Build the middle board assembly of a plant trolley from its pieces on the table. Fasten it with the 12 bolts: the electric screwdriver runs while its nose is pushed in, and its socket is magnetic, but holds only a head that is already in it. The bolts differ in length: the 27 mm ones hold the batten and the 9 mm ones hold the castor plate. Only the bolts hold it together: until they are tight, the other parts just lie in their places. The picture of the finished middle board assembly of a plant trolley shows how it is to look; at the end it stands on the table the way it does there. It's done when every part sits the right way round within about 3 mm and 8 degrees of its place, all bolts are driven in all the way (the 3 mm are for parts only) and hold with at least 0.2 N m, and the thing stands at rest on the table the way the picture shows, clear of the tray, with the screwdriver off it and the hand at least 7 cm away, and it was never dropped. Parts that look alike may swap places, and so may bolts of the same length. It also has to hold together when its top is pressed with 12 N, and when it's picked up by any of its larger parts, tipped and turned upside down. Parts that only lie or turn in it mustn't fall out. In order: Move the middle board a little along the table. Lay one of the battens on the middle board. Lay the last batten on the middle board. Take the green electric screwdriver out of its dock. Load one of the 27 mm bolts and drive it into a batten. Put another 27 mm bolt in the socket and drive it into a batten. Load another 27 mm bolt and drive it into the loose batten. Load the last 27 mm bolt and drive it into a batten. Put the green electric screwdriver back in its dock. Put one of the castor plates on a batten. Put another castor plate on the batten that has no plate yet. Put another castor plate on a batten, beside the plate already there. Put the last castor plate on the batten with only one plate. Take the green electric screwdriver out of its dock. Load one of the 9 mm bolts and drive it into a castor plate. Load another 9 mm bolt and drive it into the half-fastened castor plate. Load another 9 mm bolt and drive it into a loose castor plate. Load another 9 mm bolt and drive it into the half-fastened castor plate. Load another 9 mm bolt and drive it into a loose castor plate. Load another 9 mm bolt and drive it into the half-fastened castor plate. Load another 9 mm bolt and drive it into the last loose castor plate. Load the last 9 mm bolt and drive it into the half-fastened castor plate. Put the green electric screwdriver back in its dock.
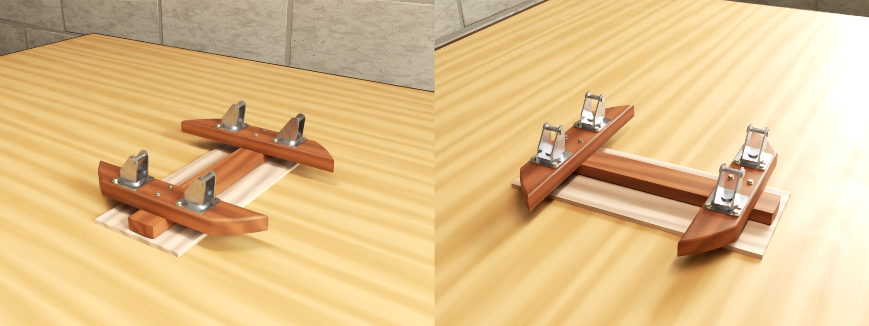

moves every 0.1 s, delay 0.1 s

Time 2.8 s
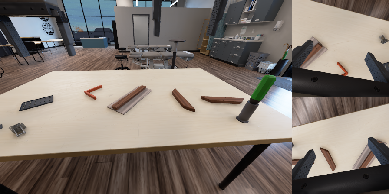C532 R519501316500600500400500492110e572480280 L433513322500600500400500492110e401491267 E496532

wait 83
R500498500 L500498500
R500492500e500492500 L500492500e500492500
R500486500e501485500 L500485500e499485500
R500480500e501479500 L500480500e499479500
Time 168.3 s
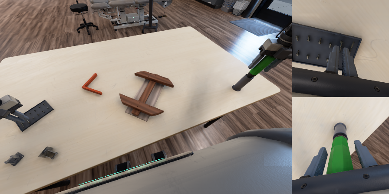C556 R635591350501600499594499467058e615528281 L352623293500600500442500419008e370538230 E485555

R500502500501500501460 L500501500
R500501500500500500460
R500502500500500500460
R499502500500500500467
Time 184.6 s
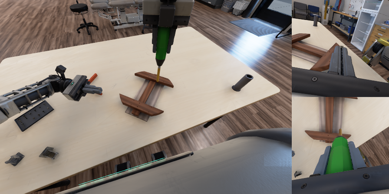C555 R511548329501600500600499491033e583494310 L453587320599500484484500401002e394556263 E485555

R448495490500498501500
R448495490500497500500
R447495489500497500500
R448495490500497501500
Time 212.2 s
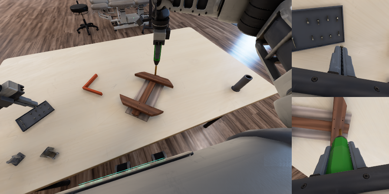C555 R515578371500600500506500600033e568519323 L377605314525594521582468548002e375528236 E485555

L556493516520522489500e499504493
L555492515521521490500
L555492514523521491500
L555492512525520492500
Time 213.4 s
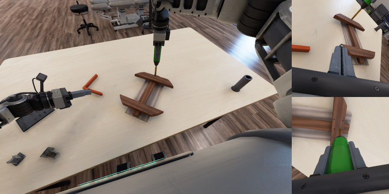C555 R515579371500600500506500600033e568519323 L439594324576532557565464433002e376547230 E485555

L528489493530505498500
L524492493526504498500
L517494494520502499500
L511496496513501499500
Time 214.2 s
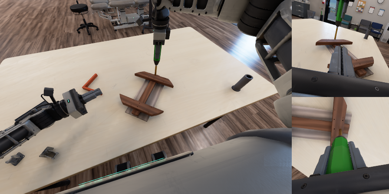C555 R515578370501600500506500600033e568519323 L453588320581500559559500419002e384565224 E485555

hold
hold
R500505500
hold
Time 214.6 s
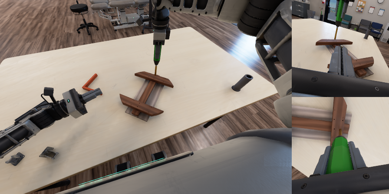C555 R515578370501600500506500600033e568519323 L453587320581500559559500419002e384565224 E485555

hold
hold
hold
hold
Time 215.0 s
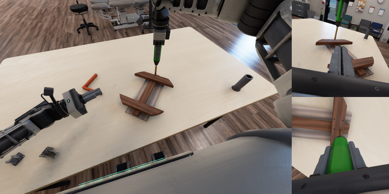C555 R515578370501600500506500600033e568519323 L453587320581500559559500419002e384565224 E485555

hold
hold
hold
hold
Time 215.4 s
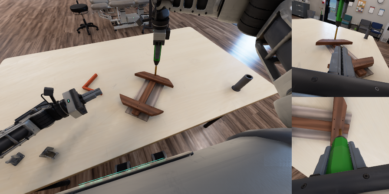C555 R515579370501600500506500600033e568519323 L453587320581500559559500419002e384565224 E485555

hold
hold
hold
hold
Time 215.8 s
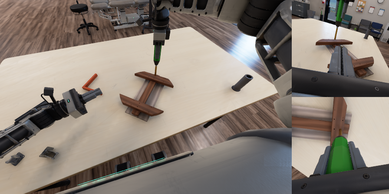C555 R515579370501600500506500600033e568519323 L453587320581500559559500419002e384565224 E485555

hold
hold
hold
hold
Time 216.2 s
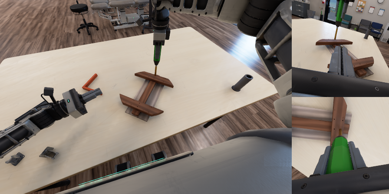C555 R515579370501600500506500600033e568519323 L453587320581500559559500419002e384565224 E485555

hold
hold
hold
hold
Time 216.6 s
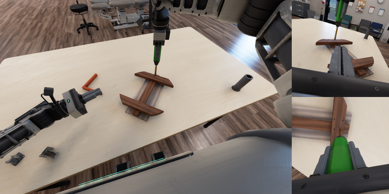C555 R515579370501600500506500600033e568519323 L453587320581500559559500419002e384565224 E485555

hold
hold
hold
R501504500
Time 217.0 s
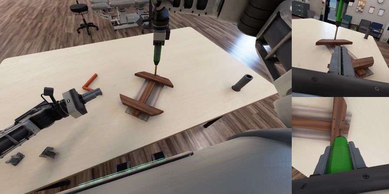C555 R515579370501600500506500600033e568519322 L453587320581500559559500419002e384565224 E485555

hold
hold
R500504500
hold
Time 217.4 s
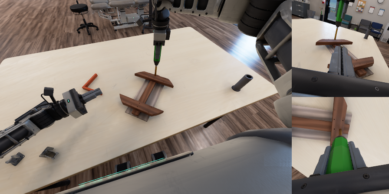C555 R515579370500600500506500600034e569519322 L453587320581500559559500419002e384565224 E485555

hold
hold
hold
hold
R500505500
hold
hold
hold
hold
hold
hold
hold
hold
hold
R500505500
hold
hold
hold
hold
R500505500
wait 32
R500502500500498501500
R500498500500496500500
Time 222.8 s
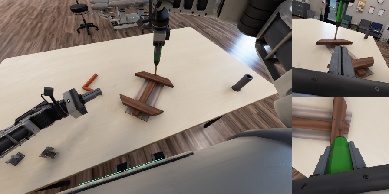C555 R515579370500600500506500600034e569519323 L453587320581500559559500419002e384565224 E485555

R499498495504497499500
R498500488510499498500
R497500482515500497500
R497502480517500497500
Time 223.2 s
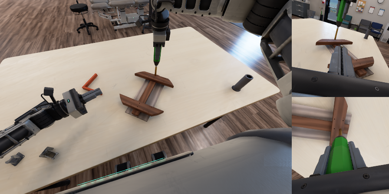C555 R515578367502599510502490599034e574516321 L453587320581500559559500419002e384565224 E485555

R496503479517500497500e511490495
R496503480517500496500
R496500484513500497500
R498494491507500499500
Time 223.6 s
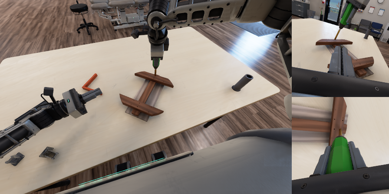C555 R513580358507593536501464593034e577513319 L453587320581500559559500419002e383564224 E485555

R499493496503500500500
hold
hold
hold
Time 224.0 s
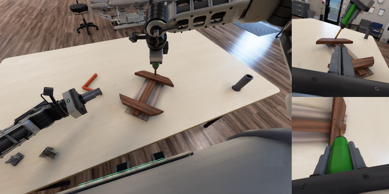C555 R513579356507592539501461592034e577512319 L453587320581500559559500419002e383564224 E485555

hold
hold
hold
hold
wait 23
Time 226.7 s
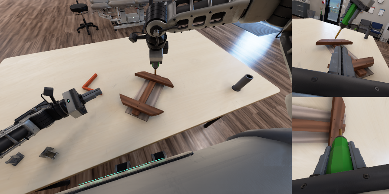C555 R513579356507592539501460592034e577512319 L453587320581500559559500419002e384564224 E485555

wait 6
R499500500
R500502500
R500503500
R500504499
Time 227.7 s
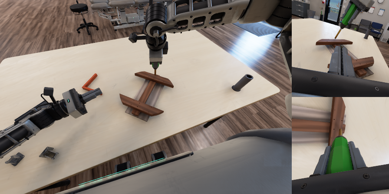C555 R513579356508592540501460592034e577513319 L453587320581500559559500419002e384564224 E485555

R499504497502500499500
R498504493506500499500
R498504490508500498500
R498504490508500498500
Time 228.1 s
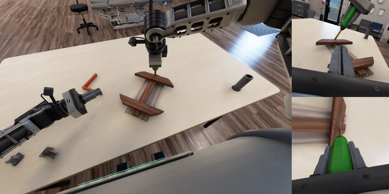C555 R512581355509590544500456590033e576513320 L453587320581500559559500419002e384564224 E485555

R499500493507500499500
R499495496
R500492499
hold
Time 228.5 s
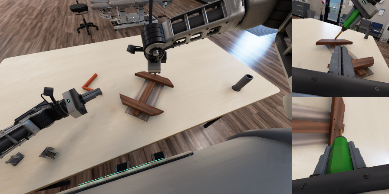C555 R512582352510585552499448585033e575513320 L453587320581500559559500419002e384564224 E485555

hold
hold
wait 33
R500496501499500500500
R500493503497500501500
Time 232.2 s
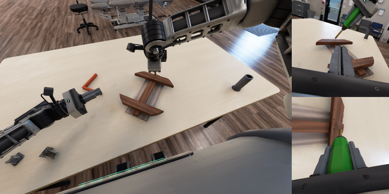C555 R512581352510585552500448585033e575513320 L453587320581500559559500419002e384564224 E485555

R501488507494500502500
R501484510490500502500
R495478507488501502500
R487475501488501503500e490488500
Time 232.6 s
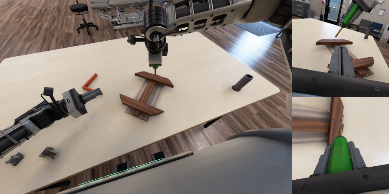C555 R512576355508591541501459591033e576511319 L453587320581500559559500419002e384564224 E485555

R478475493490501503500
R470476485492502502500
R463477478492503502500
R459478475492503502500
